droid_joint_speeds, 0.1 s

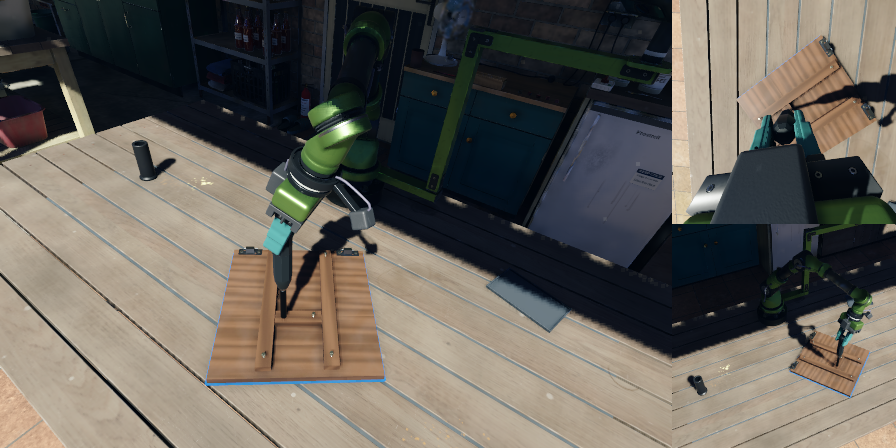R joints -29 34 -5 68 -50 100 74, 471 141 221, 8 -36 -93, -97 -22 0, 29. Camera 792 431 593, -67 -40 -62, -57 82 8

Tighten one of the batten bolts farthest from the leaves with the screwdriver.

[-0.01, -0.01, -0.02, -0.08, -0.04, 0.11, -0.08, 1.00]
